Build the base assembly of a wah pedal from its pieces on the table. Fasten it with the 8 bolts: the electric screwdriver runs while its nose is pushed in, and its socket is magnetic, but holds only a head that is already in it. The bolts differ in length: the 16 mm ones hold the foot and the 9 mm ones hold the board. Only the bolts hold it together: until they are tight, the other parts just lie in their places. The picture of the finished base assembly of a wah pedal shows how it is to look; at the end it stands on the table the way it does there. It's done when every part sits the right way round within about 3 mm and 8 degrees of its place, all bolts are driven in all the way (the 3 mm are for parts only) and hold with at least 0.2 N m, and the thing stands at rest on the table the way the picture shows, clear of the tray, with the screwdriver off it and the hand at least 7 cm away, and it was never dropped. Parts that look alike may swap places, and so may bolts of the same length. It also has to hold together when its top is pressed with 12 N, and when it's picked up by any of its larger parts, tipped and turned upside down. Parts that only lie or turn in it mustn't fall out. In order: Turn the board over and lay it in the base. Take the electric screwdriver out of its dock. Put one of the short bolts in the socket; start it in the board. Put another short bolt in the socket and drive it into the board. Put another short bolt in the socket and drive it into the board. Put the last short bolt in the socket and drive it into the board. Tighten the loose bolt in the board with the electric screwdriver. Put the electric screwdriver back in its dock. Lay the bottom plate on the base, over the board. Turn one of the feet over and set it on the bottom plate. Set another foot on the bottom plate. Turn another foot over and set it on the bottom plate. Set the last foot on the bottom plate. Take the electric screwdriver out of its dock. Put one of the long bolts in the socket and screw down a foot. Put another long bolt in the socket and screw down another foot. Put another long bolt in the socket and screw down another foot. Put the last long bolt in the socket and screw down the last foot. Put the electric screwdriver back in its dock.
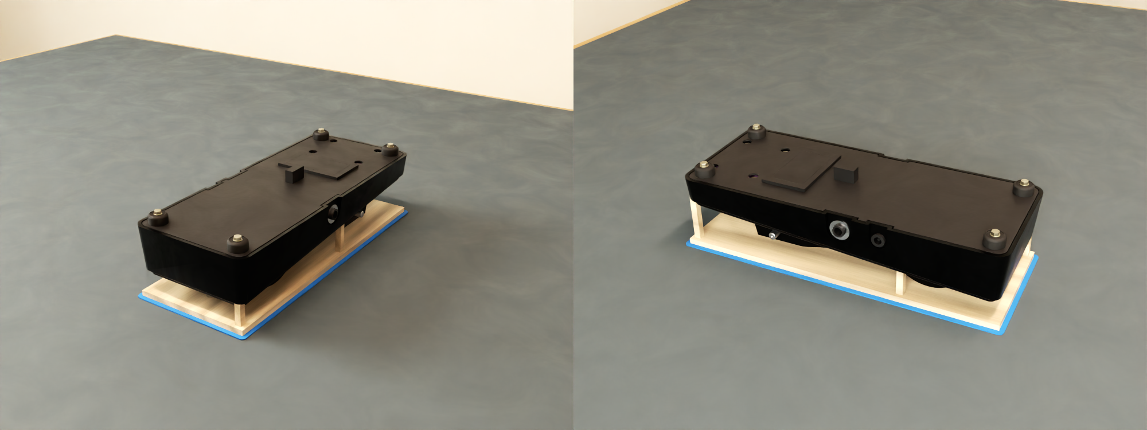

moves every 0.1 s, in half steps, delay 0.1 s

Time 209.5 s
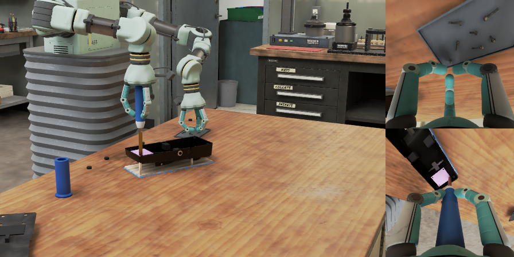C515 R461593655499600501447500415023t500482646i516509646m482511645e393523669 L504635756512599488528509596012t500514632i512493632m488493632e508557830

R496490502
hold
hold
hold
hold
hold
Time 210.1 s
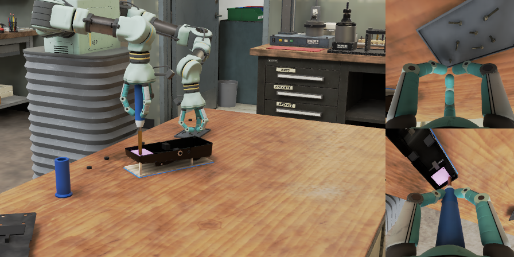C515 R461593655499600501447500415023t500482646i516509646m482510645e392522669 L504635756512599488528509595012t500514632i512493632m488493632e508557830

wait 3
R498492502
R498490502
R498486502
R500482504
R500478504
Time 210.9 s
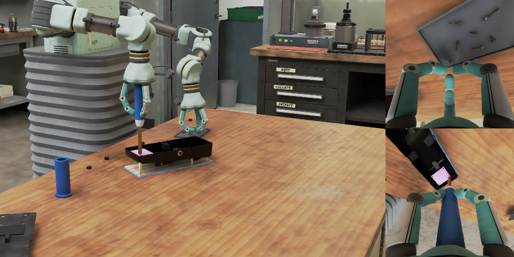C515 R461592655499600501447500415023t500482646i516509646m481510645e392522669 L504635756512599488528509596012t500514632i512493632m488493632e508557830

R500474504
R498470504
R498466504
R500462504
R500460504
